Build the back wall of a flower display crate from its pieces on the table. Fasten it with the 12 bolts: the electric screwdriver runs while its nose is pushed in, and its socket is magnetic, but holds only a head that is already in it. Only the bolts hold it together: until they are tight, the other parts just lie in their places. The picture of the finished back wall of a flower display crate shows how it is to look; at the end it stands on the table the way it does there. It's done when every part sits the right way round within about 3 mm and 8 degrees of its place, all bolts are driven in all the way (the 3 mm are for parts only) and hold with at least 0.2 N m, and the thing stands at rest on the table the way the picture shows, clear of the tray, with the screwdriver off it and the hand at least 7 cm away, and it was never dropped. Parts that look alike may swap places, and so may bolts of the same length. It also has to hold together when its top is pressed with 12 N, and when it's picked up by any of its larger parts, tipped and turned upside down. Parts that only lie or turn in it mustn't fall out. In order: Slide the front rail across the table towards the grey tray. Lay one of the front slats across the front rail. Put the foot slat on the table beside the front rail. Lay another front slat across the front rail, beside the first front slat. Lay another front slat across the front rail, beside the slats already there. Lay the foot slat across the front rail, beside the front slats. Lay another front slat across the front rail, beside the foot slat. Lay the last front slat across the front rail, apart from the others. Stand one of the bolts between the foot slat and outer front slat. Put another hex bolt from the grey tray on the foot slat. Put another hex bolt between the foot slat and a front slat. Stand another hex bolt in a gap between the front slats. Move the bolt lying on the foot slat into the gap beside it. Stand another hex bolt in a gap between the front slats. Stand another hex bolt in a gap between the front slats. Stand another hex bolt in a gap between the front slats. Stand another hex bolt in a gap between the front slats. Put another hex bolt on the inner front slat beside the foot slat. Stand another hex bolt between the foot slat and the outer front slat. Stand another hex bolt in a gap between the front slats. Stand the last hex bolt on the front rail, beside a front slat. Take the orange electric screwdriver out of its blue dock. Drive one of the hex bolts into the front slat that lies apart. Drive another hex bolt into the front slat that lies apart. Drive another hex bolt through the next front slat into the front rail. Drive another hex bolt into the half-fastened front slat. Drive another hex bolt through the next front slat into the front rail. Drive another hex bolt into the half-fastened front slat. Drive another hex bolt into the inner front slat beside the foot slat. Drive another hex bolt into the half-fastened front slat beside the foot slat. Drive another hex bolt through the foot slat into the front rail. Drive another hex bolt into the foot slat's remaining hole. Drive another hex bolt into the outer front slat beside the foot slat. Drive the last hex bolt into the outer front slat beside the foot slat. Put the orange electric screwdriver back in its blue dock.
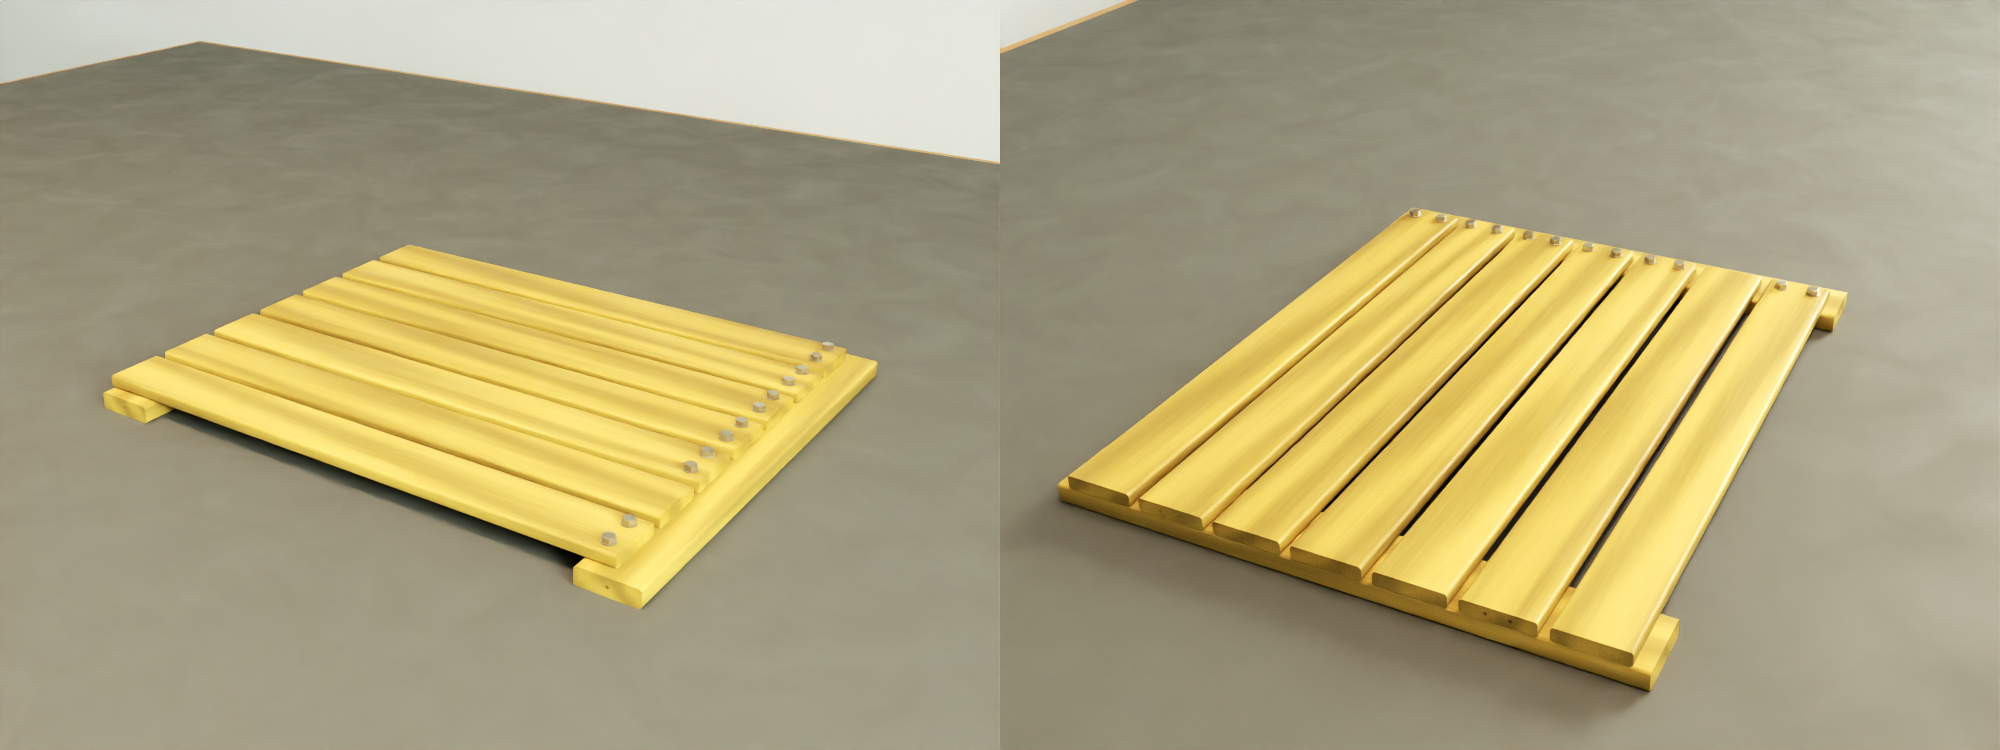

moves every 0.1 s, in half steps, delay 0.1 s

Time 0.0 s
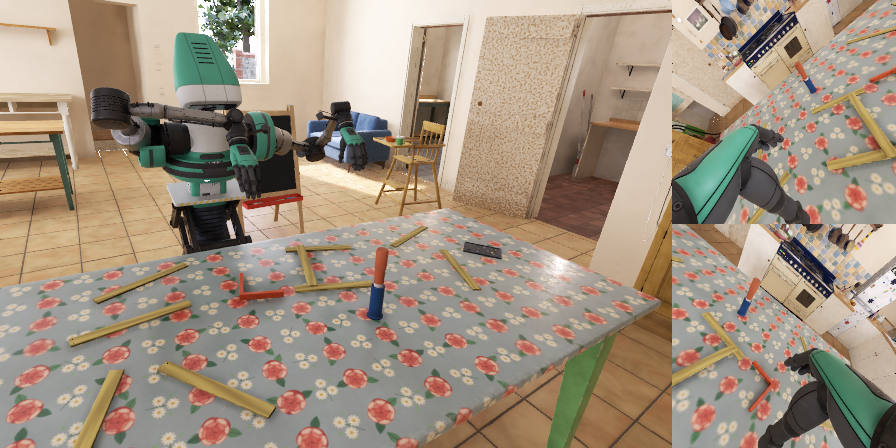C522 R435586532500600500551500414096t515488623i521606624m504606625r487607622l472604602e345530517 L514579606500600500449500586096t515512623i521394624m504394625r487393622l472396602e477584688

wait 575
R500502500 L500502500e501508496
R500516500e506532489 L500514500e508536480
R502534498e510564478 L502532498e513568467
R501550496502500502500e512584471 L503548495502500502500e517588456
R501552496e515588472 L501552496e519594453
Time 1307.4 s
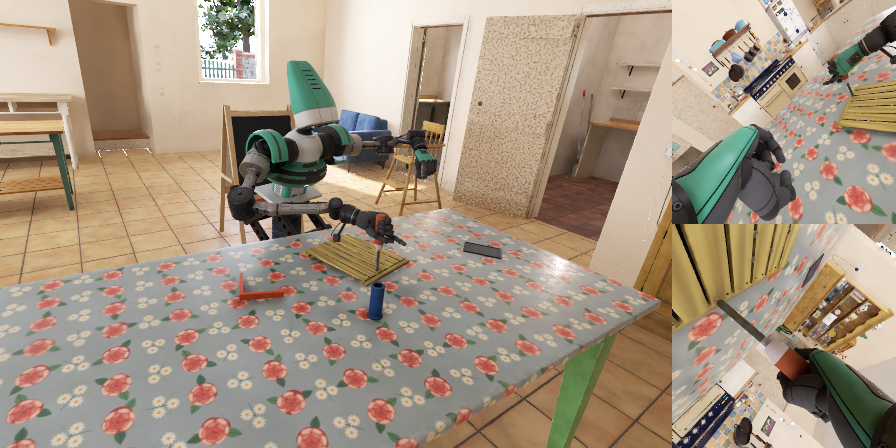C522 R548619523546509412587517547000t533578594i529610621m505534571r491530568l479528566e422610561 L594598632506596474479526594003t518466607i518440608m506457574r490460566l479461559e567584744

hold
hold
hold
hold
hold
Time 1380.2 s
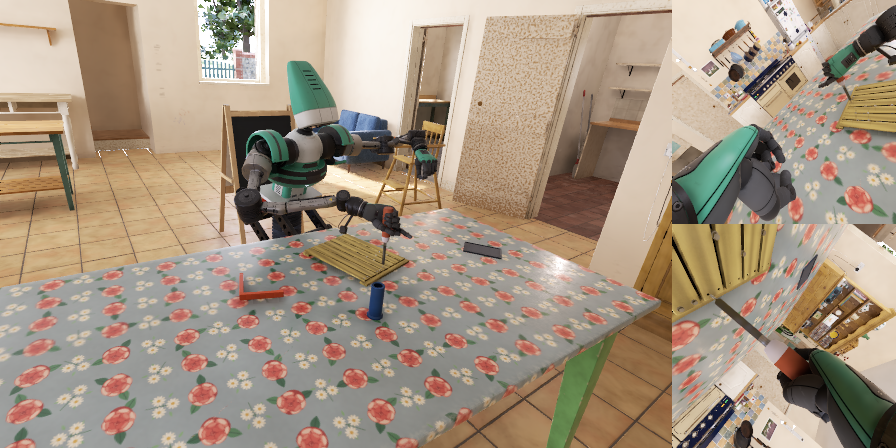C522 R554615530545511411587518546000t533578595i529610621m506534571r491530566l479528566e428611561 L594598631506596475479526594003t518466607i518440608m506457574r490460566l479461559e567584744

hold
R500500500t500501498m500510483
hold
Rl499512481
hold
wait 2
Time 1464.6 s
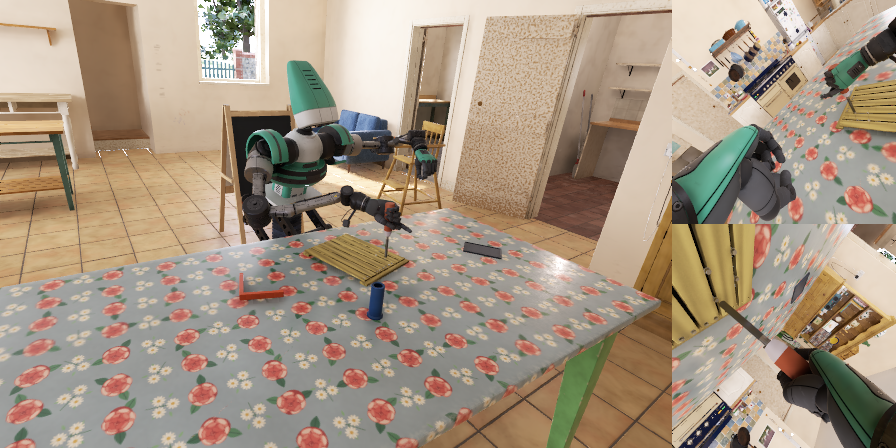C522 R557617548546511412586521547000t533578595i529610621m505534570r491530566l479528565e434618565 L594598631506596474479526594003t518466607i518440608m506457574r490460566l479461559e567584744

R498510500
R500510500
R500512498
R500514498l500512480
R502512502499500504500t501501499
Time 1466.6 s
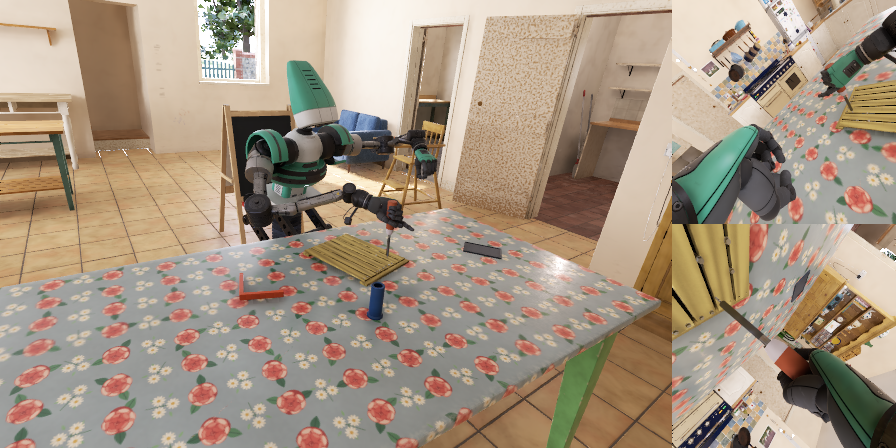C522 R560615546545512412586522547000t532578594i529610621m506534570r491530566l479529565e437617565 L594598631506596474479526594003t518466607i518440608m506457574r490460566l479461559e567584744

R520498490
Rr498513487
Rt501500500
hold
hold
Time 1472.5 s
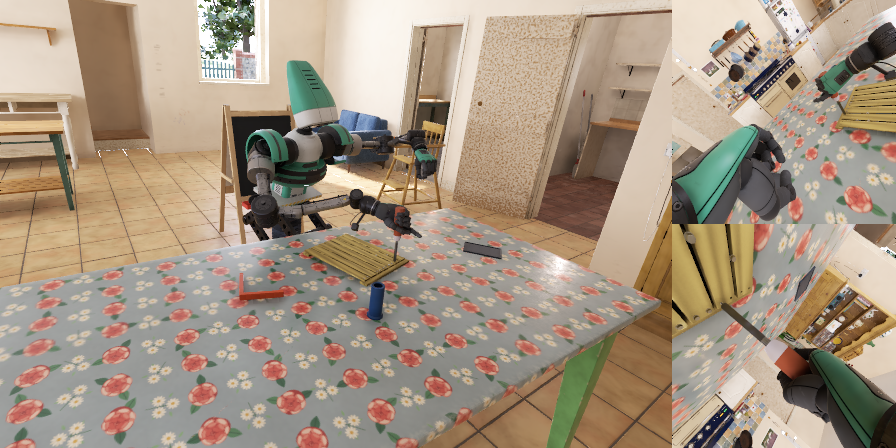C522 R566619543545513412586522547000t533578594i529610621m505534570r491530566l479528565e441618567 L594598632506596474479526594003t518466607i518440608m506457574r490460566l479461559e567584744

R498512502
hold
hold
hold
hold
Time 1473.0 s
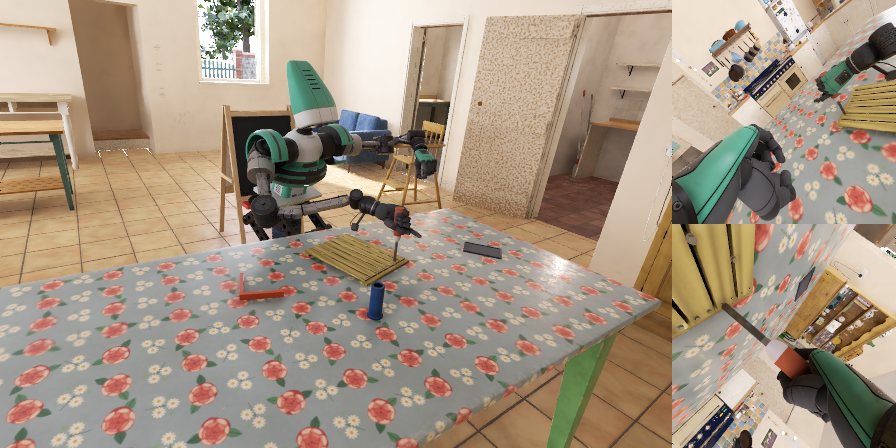C522 R565619543545513412585522547000t533578594i529610621m505534570r491530566l479529565e441618567 L594598632506596474479526594003t518466607i518440608m506457574r490460566l479461559e567584744

Rm500511487
R500512502l499512481
hold
hold
hold
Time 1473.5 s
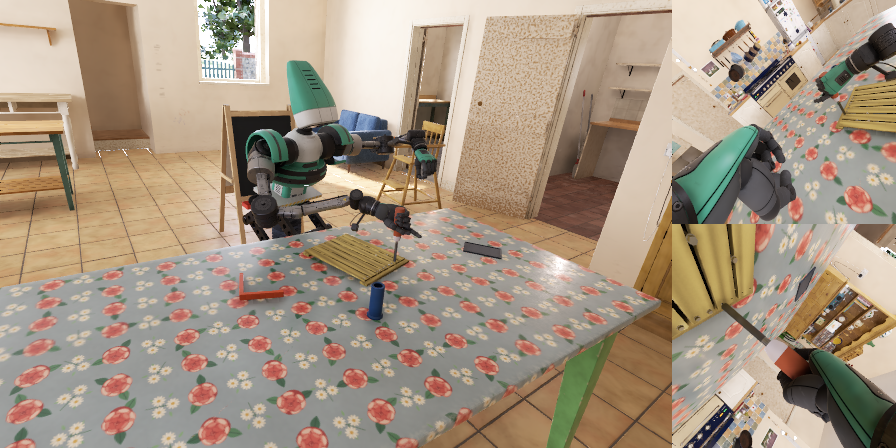C522 R566620543545513412585522547000t533578594i529610621m505534570r491530566l479529565e441618567 L594598632506596474479526594003t518466607i518440608m506457574r490460566l479461559e567584744

hold
hold
hold
hold
hold
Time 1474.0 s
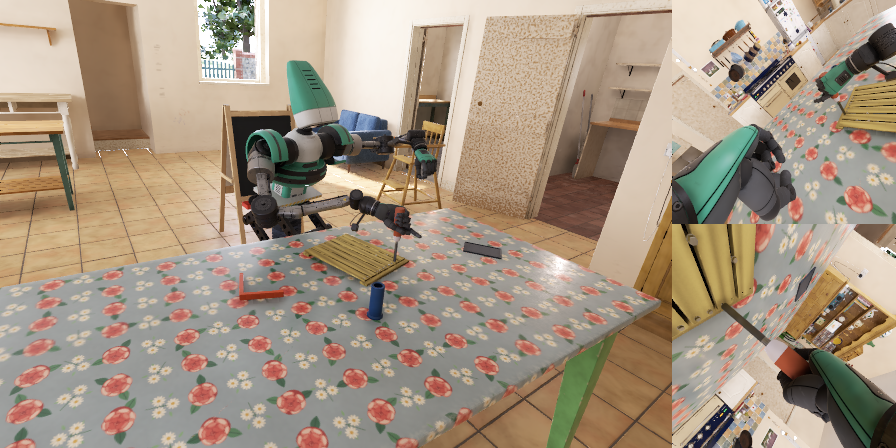C522 R566620543545513412585522547000t533578594i529610621m505534570r491530566l479529565e441618567 L594598632506596474479526594003t518466607i518440608m506457574r490460566l479461559e567584744

Rr499513488
R500512502
hold
hold
Rt501500500r498513487
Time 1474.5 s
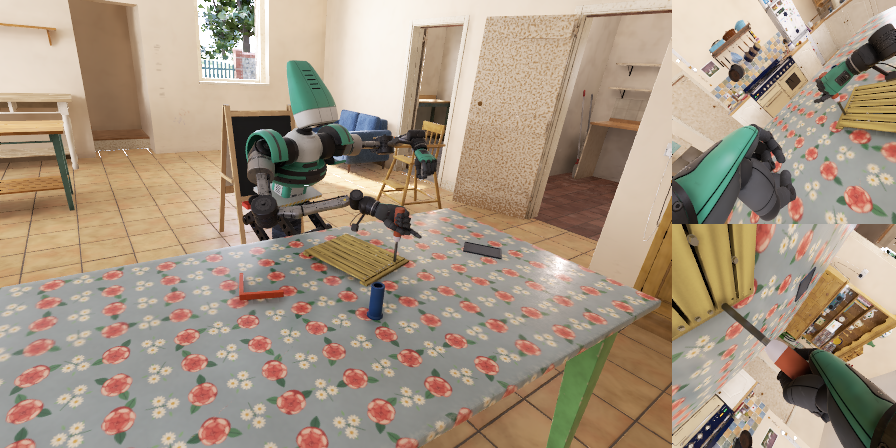C522 R566620543545513412585522547000t533578594i529610621m505534570r491530566l479529565e441618567 L594598632506596474479526594003t518466607i518440608m506457574r490460566l479461559e567584744

hold
hold
hold
hold
Rt499500500
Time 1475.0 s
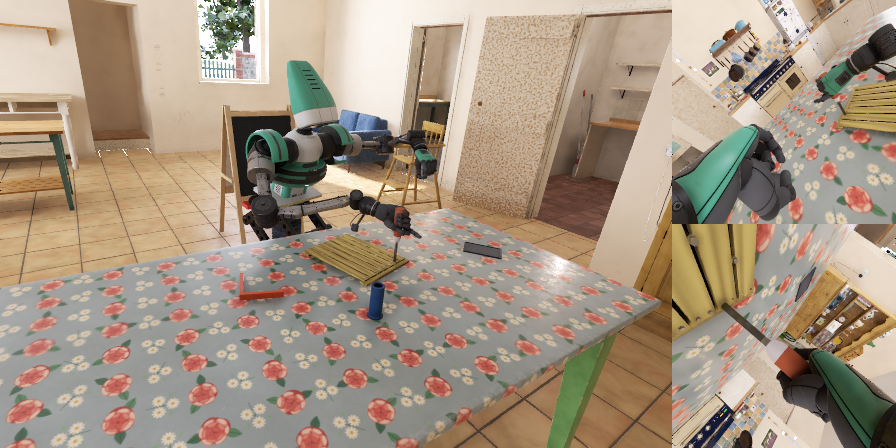C522 R566620543545513412585522547000t533578594i529610621m505534570r491530566l479529565e441618567 L594598632506596474479526594003t518466607i518440608m506457574r490460566l479461559e567584744

R500512500
hold
Rt500501499
hold
R502510502
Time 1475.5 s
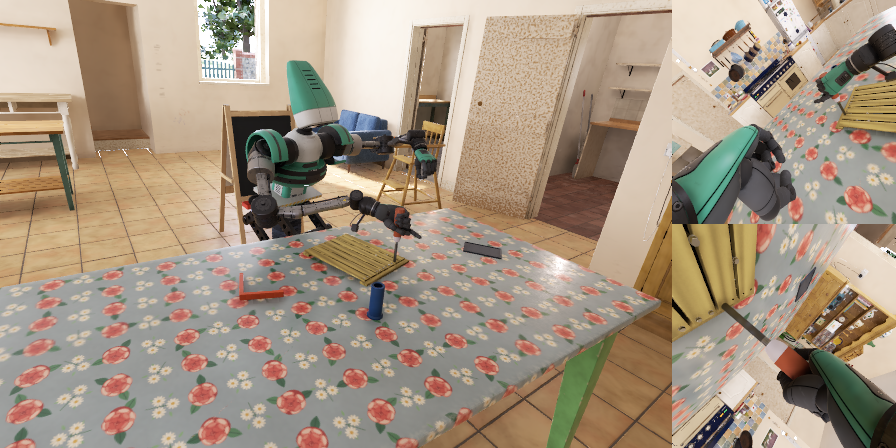C522 R566620543545513412585522547000t533578595i529610621m505534570r491530566l479529565e441618567 L594598632506596474479526594003t518466607i518440608m506457574r490460566l479461559e567584744

Rl498512481
R500510502
hold
R500512500
hold
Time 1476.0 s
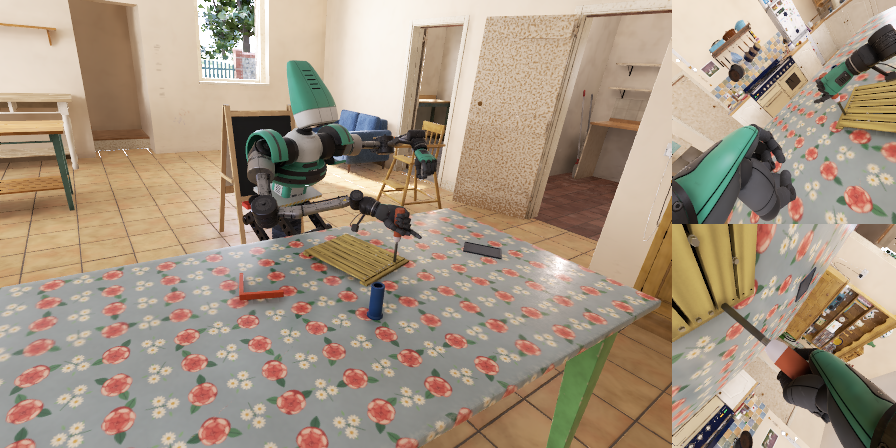C522 R566620543545513412585522547000t533578594i529610621m505534570r491530566l478528565e441618567 L594598632506596474479526594003t518466607i518440608m506457574r490460566l479461559e567584744

Rl499512480
R500510502500502500500
hold
R500510502
Rm500512488l500512480
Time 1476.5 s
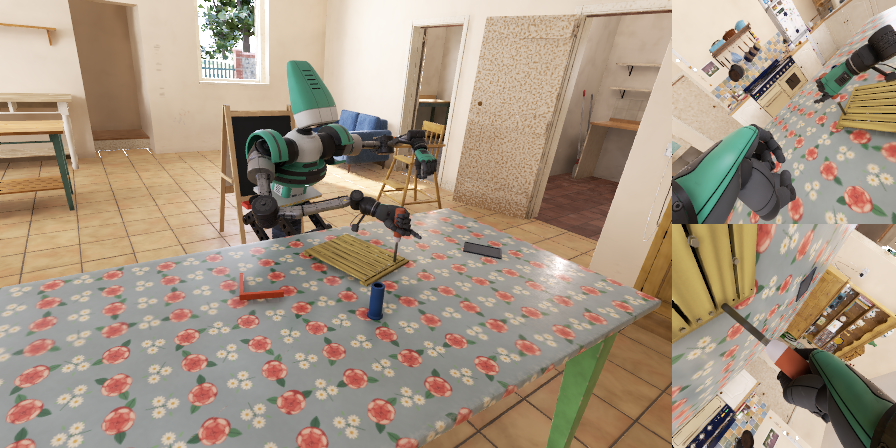C522 R566621543545514412586522547000t533578594i529610621m505534570r491530566l478528565e442618567 L594598632506596474479526594003t518466607i518440608m506457574r490460566l479461559e567584744

hold
Rr499513487
hold
hold
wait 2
Rm500511487
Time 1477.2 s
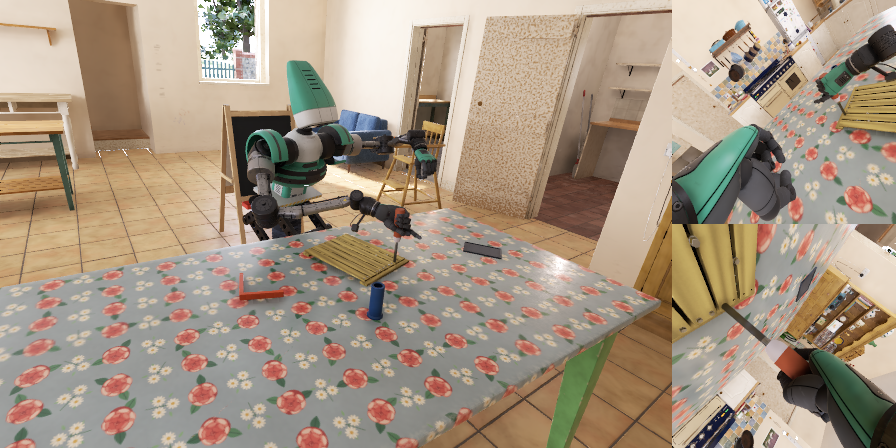C522 R566621543545514412586522547000t533578594i529610621m506534570r491530566l479529565e442618567 L594598632506596474479526594003t518466607i518440608m506457574r490460566l479461559e567584744

hold
hold
hold
hold
hold
Rr498513487
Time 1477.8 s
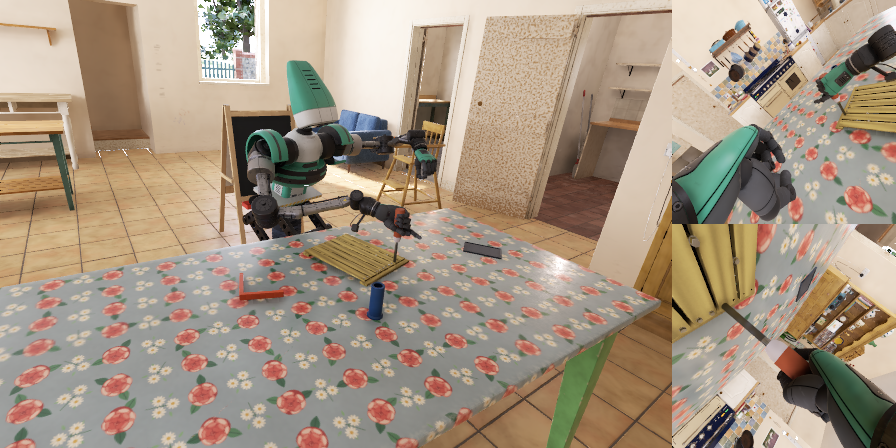C522 R566621543545514412586522547000t533578594i529610621m506534570r491530566l479529565e442618567 L594598632506596474479526594003t518466607i518440608m506457574r490460566l479461559e567584744

hold
hold
hold
Rl499512481
hold
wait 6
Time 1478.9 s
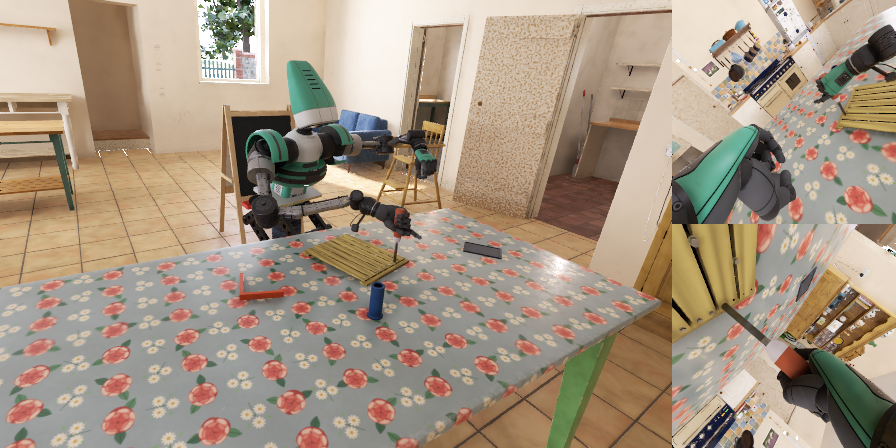C522 R566621543545514412586522547000t533578594i529610621m506534570r491530566l479529565e442618567 L594598632506596474479526594003t518466607i518440608m506457574r490460566l479461559e567584744

R500506502
R501502504498500500500m499512488
R500496510494500501500r498513486
R504494518488500502500e506496499
R508494529481500506500
R512494538473500510500
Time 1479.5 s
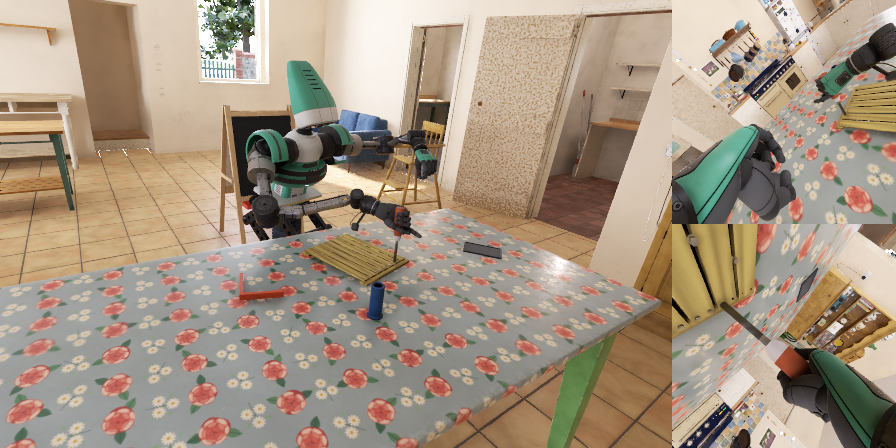C522 R566619544545510411585525546000t533578594i529610621m505534571r491530566l479529565e442618566 L594598631506596475479526594003t518466607i518440608m506457574r490460566l479461559e567584744

R515496544470500510500
R516498546468500511500m500511487
R516502546468500511500
R513502542470502510500r499513487
R511500532475502507500
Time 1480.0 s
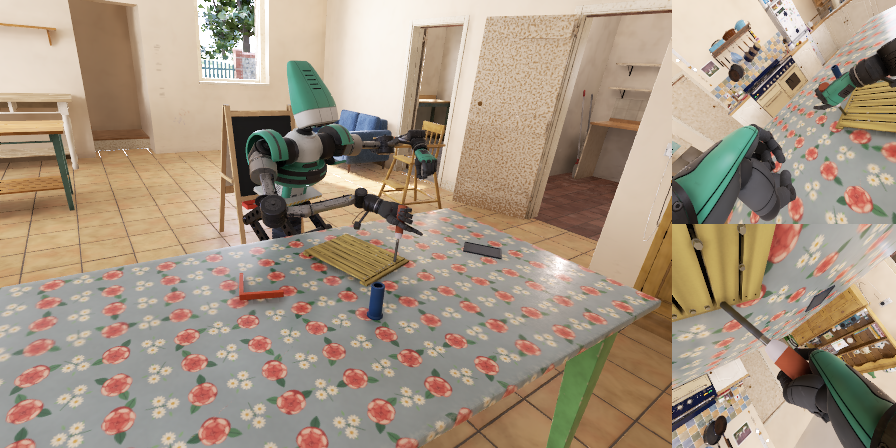C522 R570618555545489411581545536000t533578594i529610621m505534570r491530566l479529565e449618569 L594598631506596475479526594003t518466607i518440608m506457574r490460566l479461559e567584744

R505494522486500503500
R491484508500500500500
R477480499512500498500
R463482491523500493500r498513487
R455486489530500490500
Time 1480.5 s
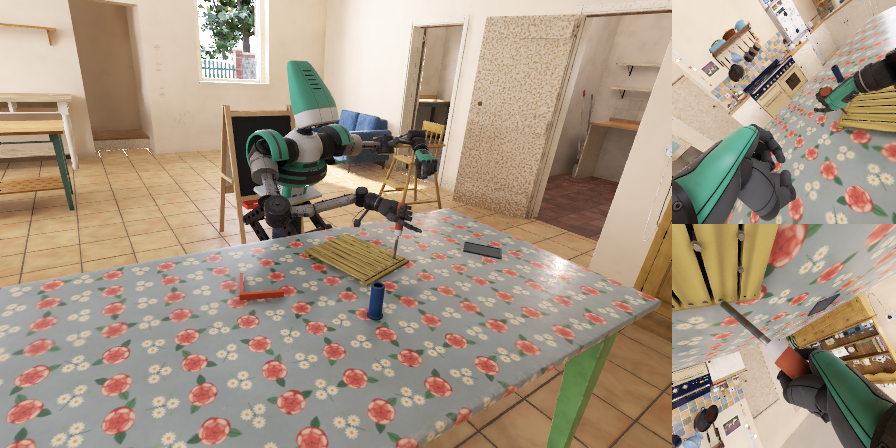C522 R570616560545482413580551531000t533578594i529610621m506534570r491530566l479529565e450619570 L594598631506596474479526594003t518466607i518440608m506457574r490460566l479461559e567584744

R449490488534500489500
R447496489534500489500
R449502490532500489500
R453504491529502490500
R464504493523502493500
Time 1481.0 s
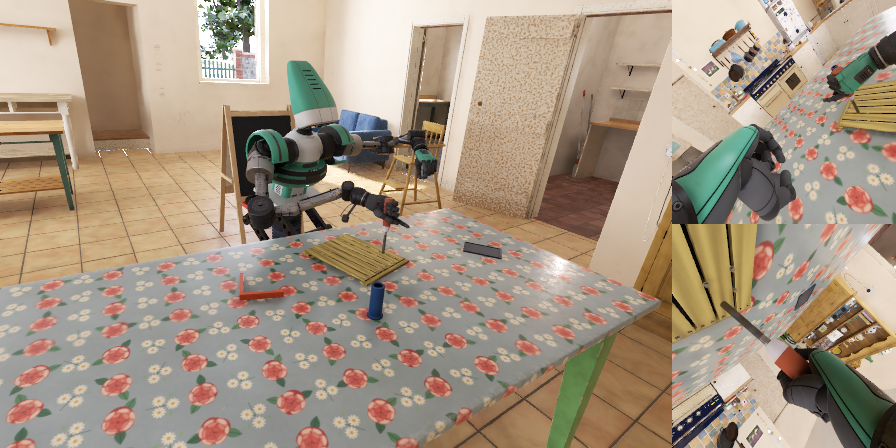C522 R556615557545504411584531544000t533578594i529610621m506534570r491530566l479529565e436619566 L594598631506596474479526594003t518466607i518440608m506457574r490460566l479461559e567584744

R476504495515500495500
hold
hold
Rt499500500
Rl498512480
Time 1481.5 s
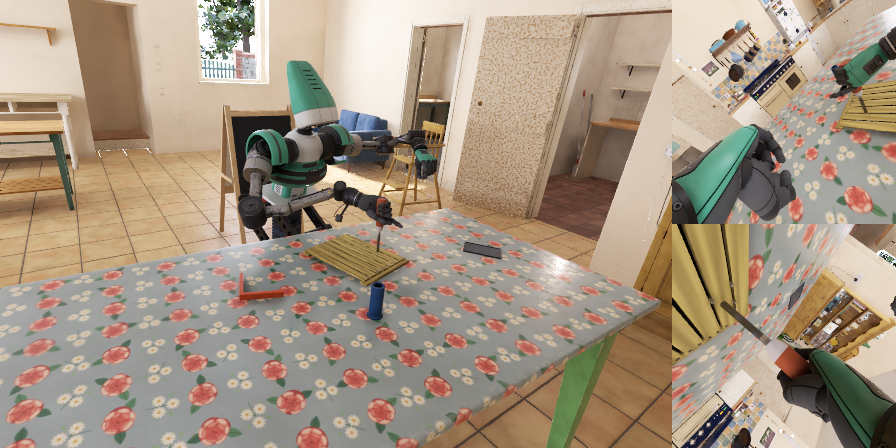C522 R551616556545513412585522547000t533578594i529610621m506534570r491530566l479529565e430619566 L594598631506596474479526594003t518466607i518440608m506457574r490460566l479461559e567584744

hold
hold
hold
Rt501500500
Rl499512481
Rr498513487
hold
Rl499512480
hold
Rm499511487
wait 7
Rt500500499
hold
Rl500512480
hold
hold
hold
Rt500501500
Rt500501501
Rm500512488l499512480
hold
Rr498513488
hold
Rt499500499
hold
hold
hold
Rt500500499
Rm499511487l498512481
Rr499513487
hold
hold
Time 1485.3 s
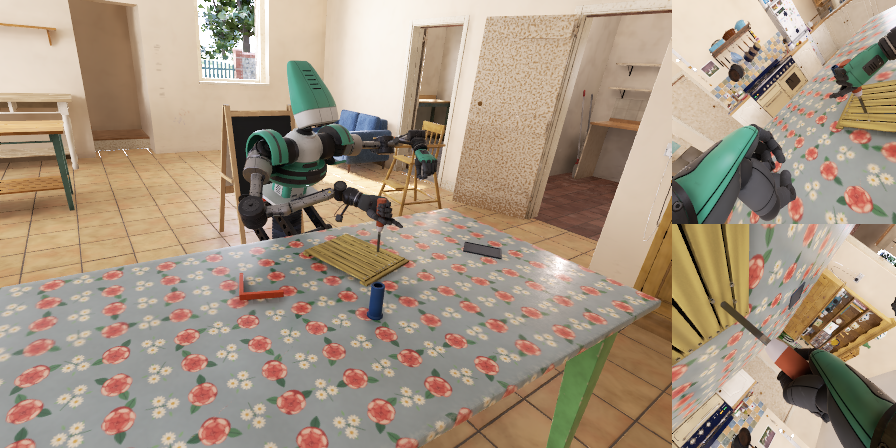C522 R551616556545512412585522547000t532578594i529610621m505534570r491530566l479529565e430619566 L594598631506596474479526594003t518466607i518440608m506457574r490460566l479461559e567584744

Rt501500500m500511487r498513487
hold
hold
hold
Rt500501501l499512480
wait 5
R498498498t499500499
R495500497
R493506495
R491508494
R493510495t500501499
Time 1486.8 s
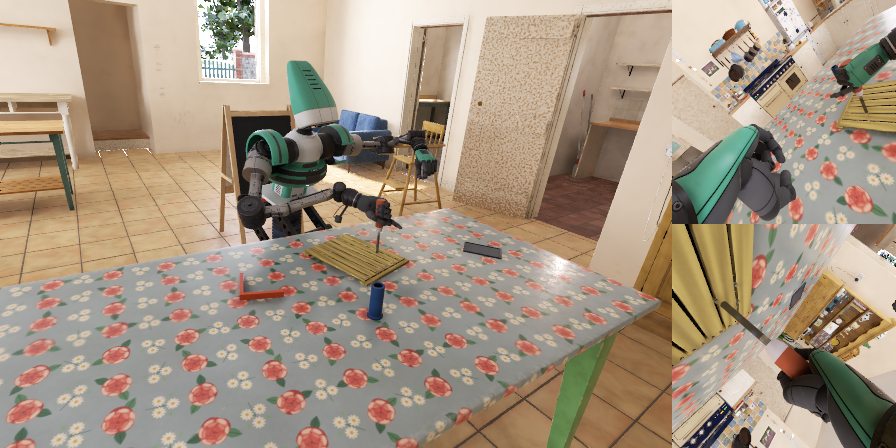C522 R550617555545513412585522547000t532578595i529610621m506534570r491530566l479528565e429619566 L594598631506596474479526594003t518466607i518440608m506457574r490460566l479461559e567584744

R498510498
R500510498m499511487l500512480
R500510498
R500512498
R502514498
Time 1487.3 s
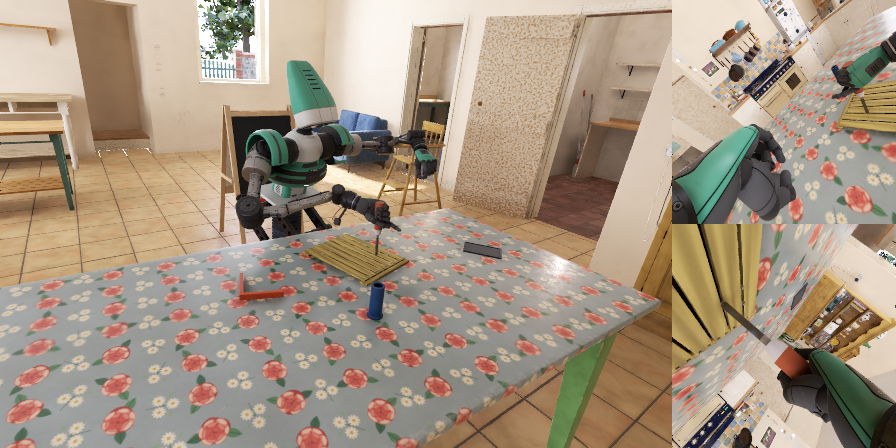C522 R549619554545513412586522547000t532578594i529610621m505534570r491530566l479529565e427620566 L594598632506596474479526594003t518466607i518440608m506457574r490460566l479461559e567584744

R497514495504500497500
R490510490509500494500r498513486
R485510487511500492500t501500500l499512481
R485510485510502490500m500511487
R489510488508502490500
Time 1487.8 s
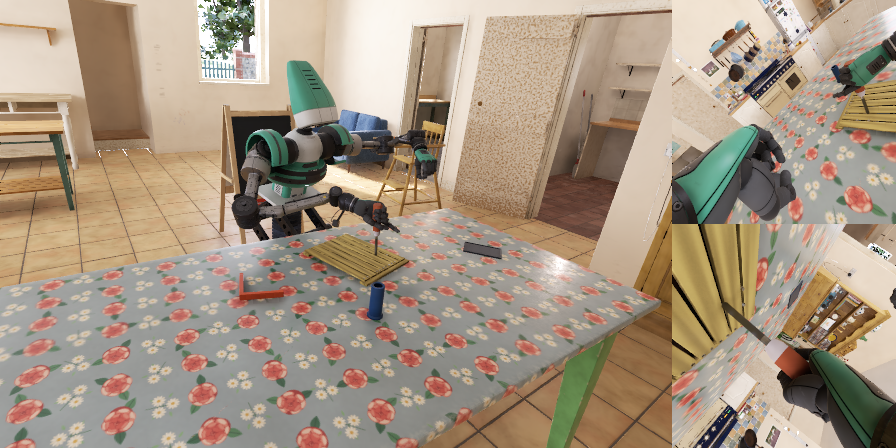C522 R548621553546516413586516548000t533578594i529610621m505534570r491530566l479529565e424620566 L594598632506596474479526594003t518466607i518440608m506457574r490460566l479461559e567584744

Rr498513487
R500504500498500500500
R501500504
R503492505496500503500t499500499
R506482509493500506500
